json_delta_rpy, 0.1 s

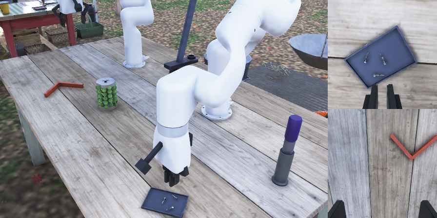R 381 -310 291, -1 0 -100, 100 0 -1, 89. L 491 592 84, 0 0 -100, 7 -100 0, 12. Camera 860 1068 644, -50 -70 -51, -81 59 0

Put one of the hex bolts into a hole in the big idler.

{"left": {"position": {"x": 0.0, "y": 1.7, "z": 0.0}, "rotation": {"roll": 0.2, "pitch": -0.2, "yaw": 4.2}}}
